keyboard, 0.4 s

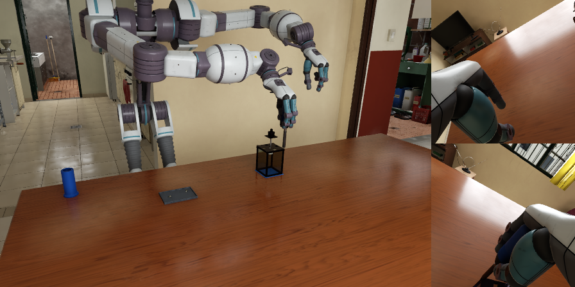R 256 315 1139, 7 99 -13, 23 -15 -96, 17, tips 21 38 153, 33 75 154, 9 74 155. L 435 228 1421, 0 100 0, -55 0 84, 19, tips 21 -31 153, 23 -85 155, 8 -54 93. Base. Camera 522, 0 33 94, 100 0 0

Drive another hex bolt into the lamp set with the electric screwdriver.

R> a2 x15 L> x1
